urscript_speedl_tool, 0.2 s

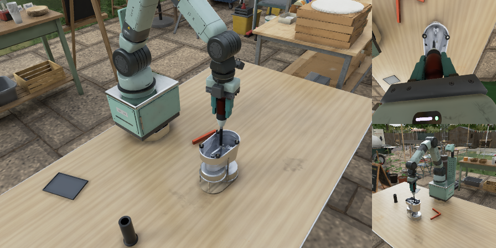R 90 535 742, 0 100 0, 85 0 -52, 37. Camera 848, -3 62 79, 100 5 0

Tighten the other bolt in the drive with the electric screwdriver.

speedl(in_tool([0.000, 0.001, 0.006, 0.00, 0.00, 0.00]), a=5)
rq_move(182)
